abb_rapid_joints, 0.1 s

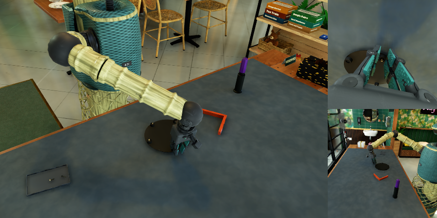R joints 117 23 48 77 -44 -80 -134, 829 -125 45, -28 6 -96, -20 -98 0, 20. Torso joints 429. Camera 1401 -633 830, -63 48 -61, 58 81 3
MoveAbsJ [117.2,22.8,48.1,77.1,-43.9,-80.0,-133.6], vmax, fine, tool0;
g_MoveTo 20.3;
Set_torso [429.1];

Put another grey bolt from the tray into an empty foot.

MoveAbsJ [118.9,23.7,46.6,79.5,-43.6,-76.2,-126.5], vmax, fine, tool0;
